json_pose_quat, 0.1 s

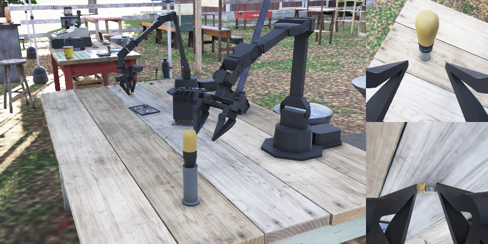R 374 -507 28, -16 17 -97, -79 -62 2, 31. L 476 627 175, 50 18 -85, 35 -94 1, 62. Camera 897 1483 525, -36 -88 -31, -92 39 -2
{"right": {"position": [0.374, -0.507, 0.028], "rotation": [0.040, -0.893, 0.436, 0.109], "gripper": 0.031}, "left": {"position": [0.476, 0.627, 0.175], "rotation": [0.044, -0.946, -0.170, -0.271], "gripper": 0.062}}

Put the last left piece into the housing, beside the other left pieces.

{"right": {"position": [0.382, -0.498, 0.045], "rotation": [0.005, -0.862, 0.494, 0.116], "gripper": 0.028}, "left": {"position": [0.476, 0.627, 0.174]}}
